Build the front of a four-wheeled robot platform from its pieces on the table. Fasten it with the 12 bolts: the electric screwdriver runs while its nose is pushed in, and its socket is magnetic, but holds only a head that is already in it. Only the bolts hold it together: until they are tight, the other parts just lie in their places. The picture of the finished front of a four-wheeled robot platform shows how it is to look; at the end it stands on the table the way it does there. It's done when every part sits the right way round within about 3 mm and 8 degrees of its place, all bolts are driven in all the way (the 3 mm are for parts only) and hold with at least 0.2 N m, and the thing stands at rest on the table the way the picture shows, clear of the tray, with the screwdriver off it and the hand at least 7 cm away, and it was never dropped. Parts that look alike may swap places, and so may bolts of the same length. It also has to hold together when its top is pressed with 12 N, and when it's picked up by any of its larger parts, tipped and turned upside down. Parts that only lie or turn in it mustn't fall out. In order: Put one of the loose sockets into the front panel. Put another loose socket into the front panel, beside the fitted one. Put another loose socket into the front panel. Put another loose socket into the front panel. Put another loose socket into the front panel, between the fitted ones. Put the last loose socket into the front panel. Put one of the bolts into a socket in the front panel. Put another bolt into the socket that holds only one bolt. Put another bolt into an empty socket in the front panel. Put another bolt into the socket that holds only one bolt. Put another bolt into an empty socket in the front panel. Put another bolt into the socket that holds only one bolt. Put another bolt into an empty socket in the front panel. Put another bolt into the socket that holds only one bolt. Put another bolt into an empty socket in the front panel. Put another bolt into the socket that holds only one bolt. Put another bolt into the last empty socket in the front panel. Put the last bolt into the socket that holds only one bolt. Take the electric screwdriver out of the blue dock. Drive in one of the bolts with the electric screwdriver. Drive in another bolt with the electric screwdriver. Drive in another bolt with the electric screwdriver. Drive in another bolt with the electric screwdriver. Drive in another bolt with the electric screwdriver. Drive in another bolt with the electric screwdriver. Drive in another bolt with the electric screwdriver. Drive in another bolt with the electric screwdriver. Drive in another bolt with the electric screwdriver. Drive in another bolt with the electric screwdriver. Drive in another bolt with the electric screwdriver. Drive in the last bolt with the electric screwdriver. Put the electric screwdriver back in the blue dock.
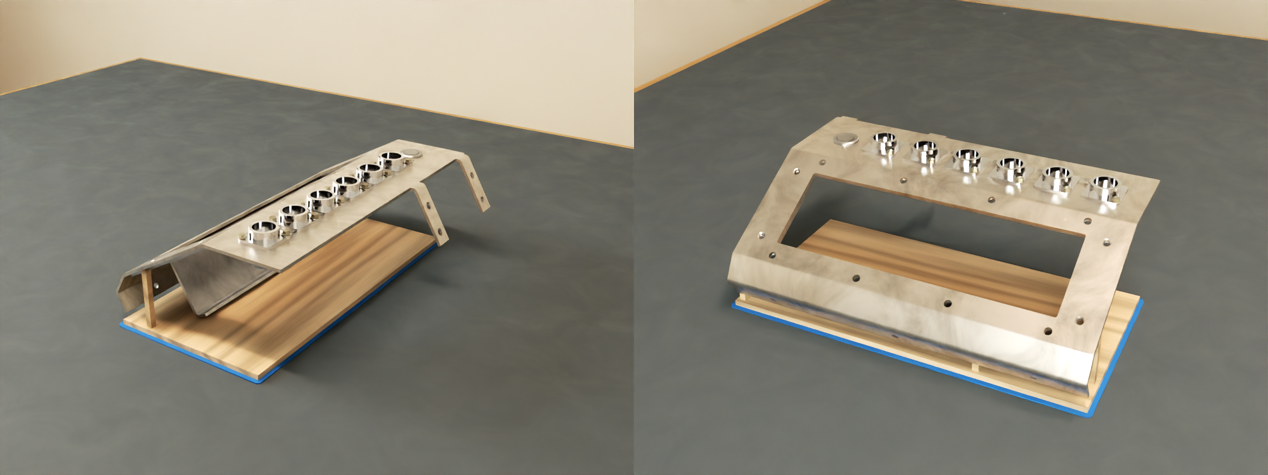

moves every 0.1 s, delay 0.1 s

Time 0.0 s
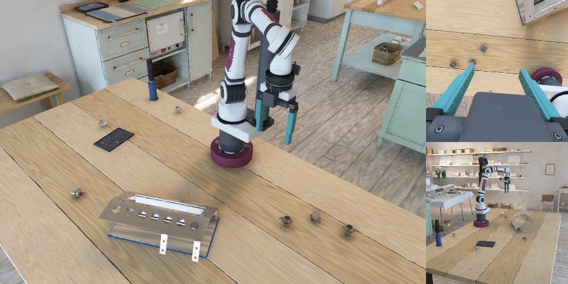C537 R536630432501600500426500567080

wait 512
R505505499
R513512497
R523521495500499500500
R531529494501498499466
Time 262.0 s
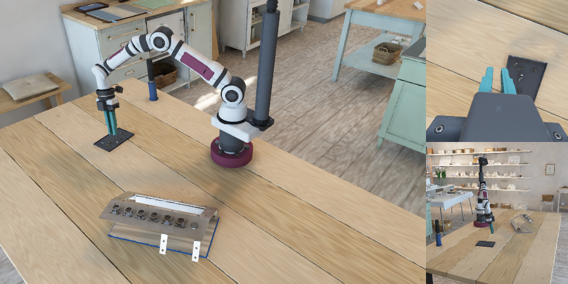C537 R394694530504598481407510535013

R490517542513473508500
R491520539511476505500
R493523531508483503500
R495525523506490501500
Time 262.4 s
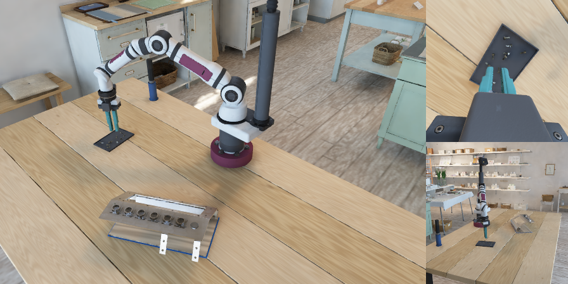C537 R391702545500600496400500504013

R497522514504495501500
R498518506
R499510502
R499504500500500500500
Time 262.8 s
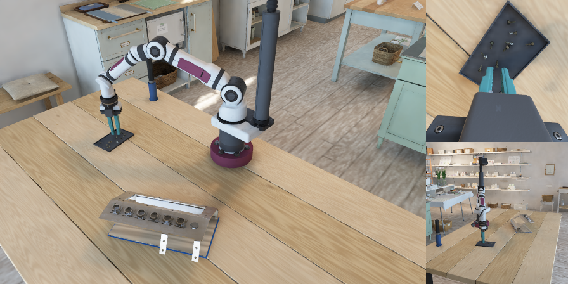C537 R390710549500600499400500499013

hold
hold
R500500500
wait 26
R500501501500499500500
R499503501
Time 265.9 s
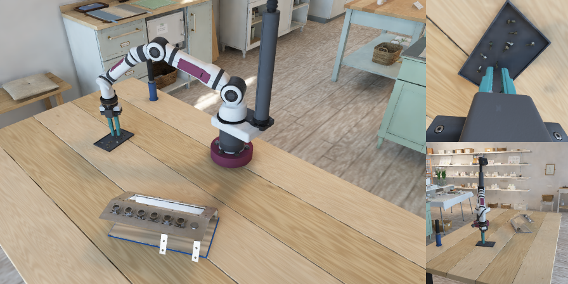C537 R390710549500600499400500499013

R499504500500499500500
R500504499
R501504499
R501503500
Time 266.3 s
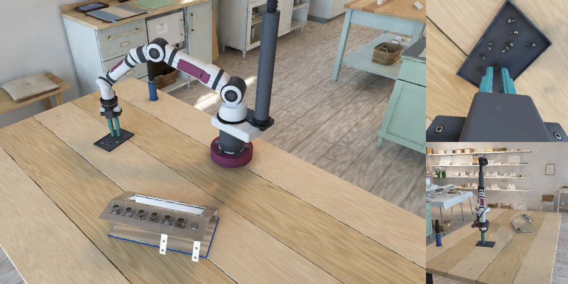C537 R390711549500600499400500498013

R501503500
hold
R500502500
R500503500500500500493
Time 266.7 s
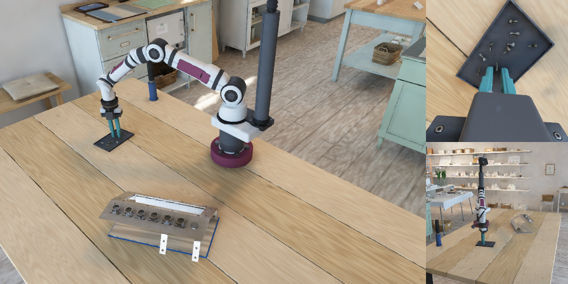C537 R390712549500600499400500498013

hold
R500500500
hold
hold
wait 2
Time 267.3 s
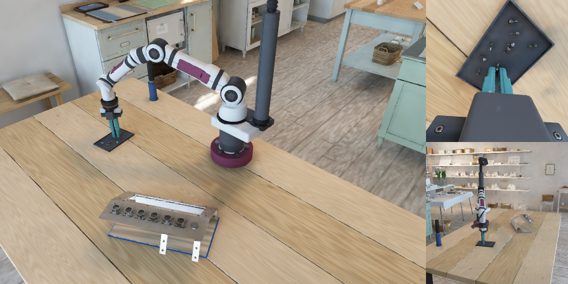C537 R390712549500600499400500498006

hold
R500500500500500500497
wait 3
R500500500500500500505
hold
hold
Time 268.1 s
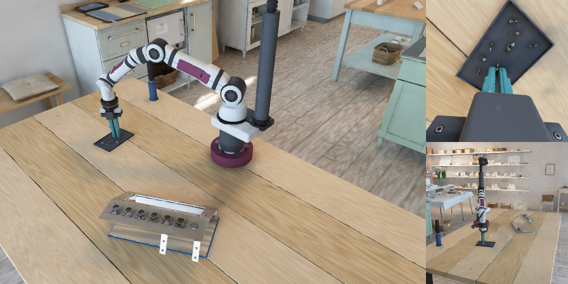C537 R390712549500600499400500498006

hold
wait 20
R500499500
R500490497
R501480493500501499500
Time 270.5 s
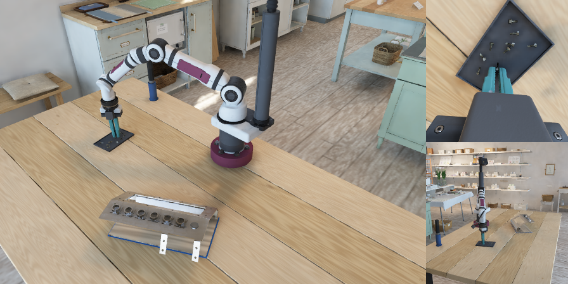C537 R390711549499600499400499498006

R505473481501504497500
R511471469502508494500
R515472461504514490500
R517475458505520487500
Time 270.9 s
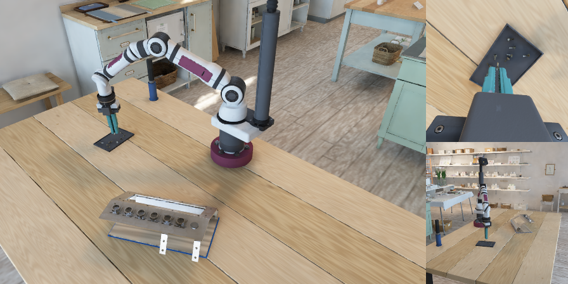C537 R394699537507600502401506509006

R518478456505524484500
R518480455506525483500
R519483452506525483500
R520484449506525483500
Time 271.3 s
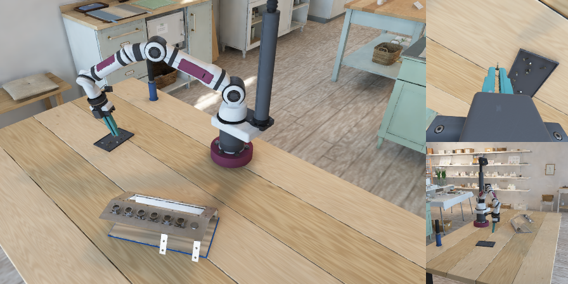C537 R401691519529595505413524543006

R520487448506526483500
R520489448506526483500
R520491448505526484500
R520493448505525484500
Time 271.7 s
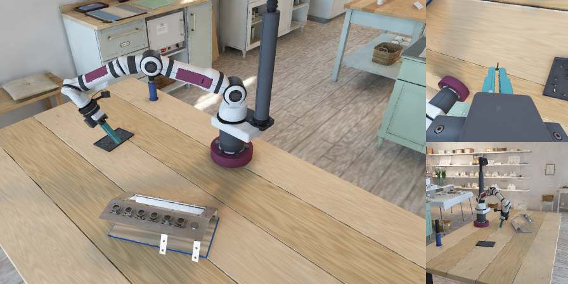C537 R410685498551586499441536573006

R520493447505525483500
R519493446506526483500
R518492445506526483500
R517492445505526484500
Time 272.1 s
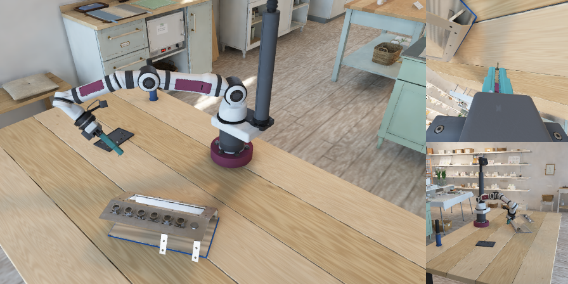C537 R418682476567573486479537591006

R516492447505525484500
R516492449505525484500
R515492451505524485500
R513493452505523486500
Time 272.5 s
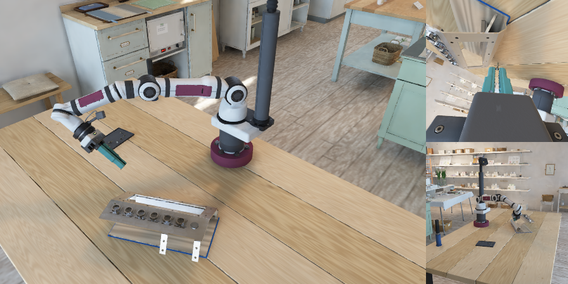C537 R425678455574559468518529594006

R513493451505523486500
R514493449505524486500
R514493448506525486500
R513494448506525486500
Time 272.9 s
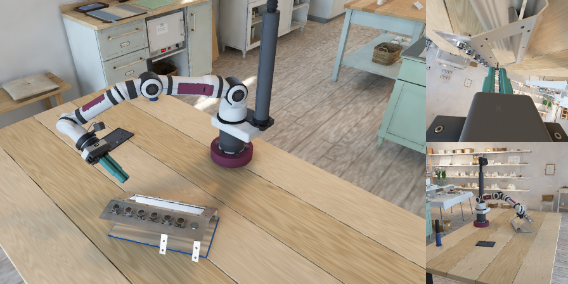C537 R431676434571548449551514585006

R513496450505522487500
R513499453503517490500
R511504461502511494500
R509509470501507497500
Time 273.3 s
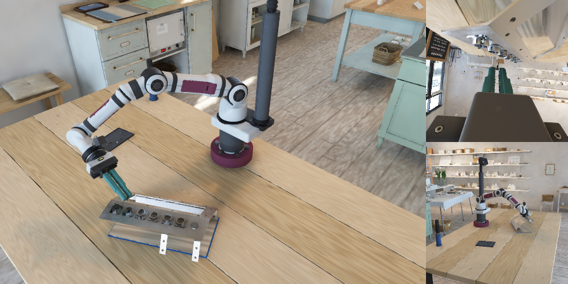C537 R436675416564542436571500571006

R506513482
R503514492500502499500
R501510498
hold
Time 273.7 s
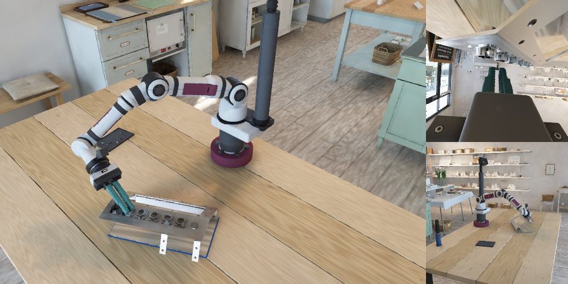C537 R438680411563541434573498568006

hold
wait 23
R500501500
R501502501
R501503501
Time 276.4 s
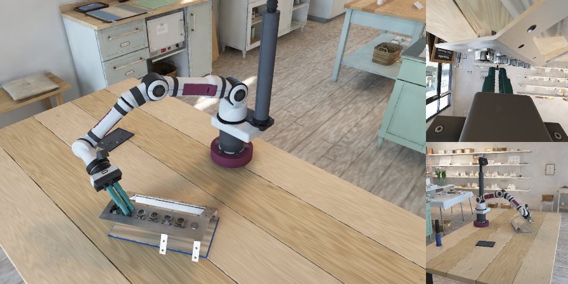C537 R438680411563541434573498568006

R500502500
R500502500
R500503500
R500503500
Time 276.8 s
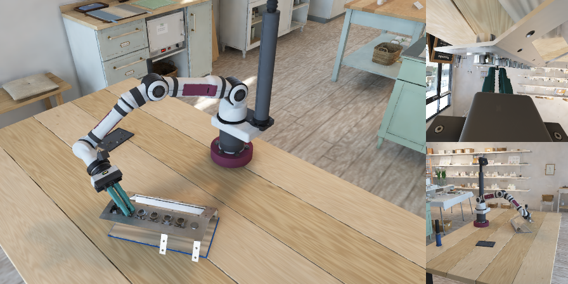C537 R438681411563541434573498568006

R500502500
R500501500
hold
hold
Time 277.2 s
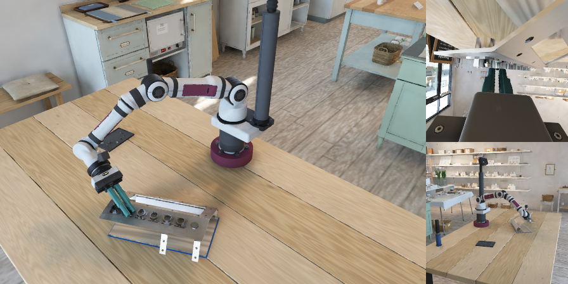C537 R438682411563541434573498568006

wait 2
R500500500500500501514
R500500500500500500504
R500500500500500500500
hold
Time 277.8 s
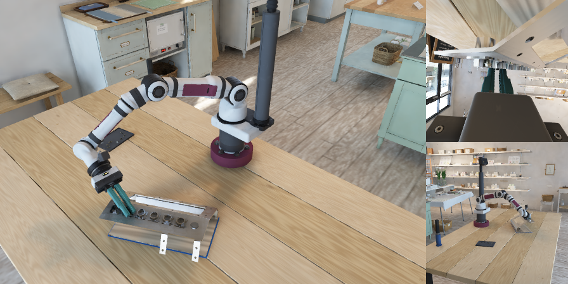C537 R438682411563541434573499568010

hold
hold
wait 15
R498494503
R494486507
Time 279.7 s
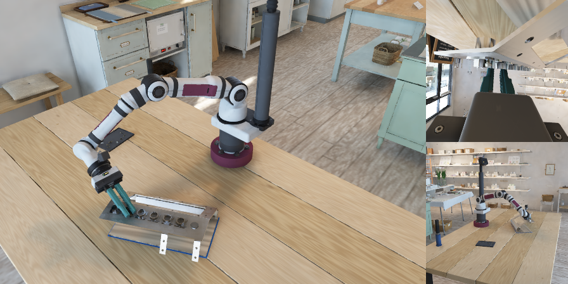C537 R438681411562541434573499568010

R489483520502504499500
R484486537505508497500
R481493548508514495500
R481500552512520492503
